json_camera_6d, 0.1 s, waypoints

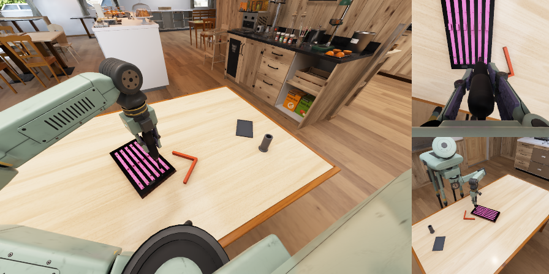R -200 28 497, -1 70 72, 68 -52 52, 31. Base. Head -26 45. Camera 551, 0 -71 -71
{"arm": {"position": [-0.200, 0.028, 0.497], "rotation": [-0.733, -0.492, 0.469, 0.680, -0.520, 0.517], "gripper": 0.031}, "base": [0.000, 0.000, 0.000], "head": [-0.456, 0.787]}

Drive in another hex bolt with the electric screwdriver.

{"arm": {"position": [-0.200, 0.029, 0.497], "rotation": [-0.734, -0.490, 0.471, 0.680, -0.527, 0.510], "gripper": 0.001}, "base": [0.000, 0.000, 0.001], "head": [-0.440, 0.787]}
